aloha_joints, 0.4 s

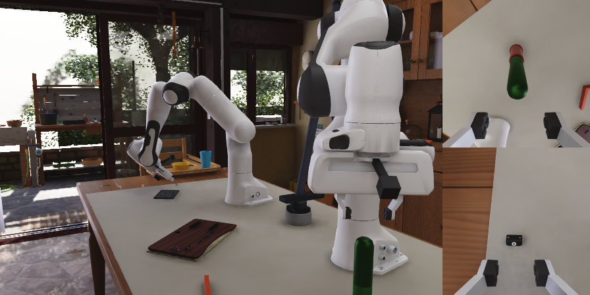R joints -16 43 -38 120 -14 57 -41, 257 -796 45, -74 0 -68, 0 100 0, 37. L joints -56 -15 10 142 4 53 11, 367 681 285, 1 0 -100, 87 -50 1, 58. Camera 863 1146 487, -42 -90 -14, -90 43 -1
[-0.984, -0.255, 0.171, 2.476, 0.061, 0.917, 0.190, 0.72, -0.280, 0.742, -0.657, 2.094, -0.245, 0.994, -0.721, 0.46]

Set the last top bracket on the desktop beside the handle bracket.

[-0.984, -0.255, 0.171, 2.476, 0.061, 0.917, 0.190, 0.72, -0.294, 0.753, -0.658, 2.111, -0.248, 0.963, -0.721, 0.46]
